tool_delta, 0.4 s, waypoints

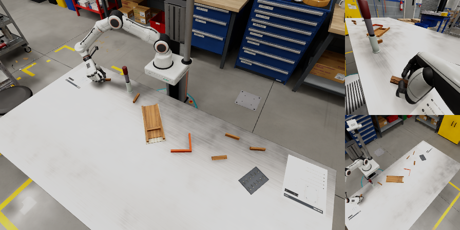R -572 1071 1249, 50 86 4, 7 0 -100, 4, tips 25 48 155, 26 85 156, 8 62 105, -14 57 94, -30 56 84. Base. Camera 1847, 0 78 63, 100 0 0

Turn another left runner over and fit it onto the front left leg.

R497500505500500500499t500500500i500500500m500500500l500500500 B500500500
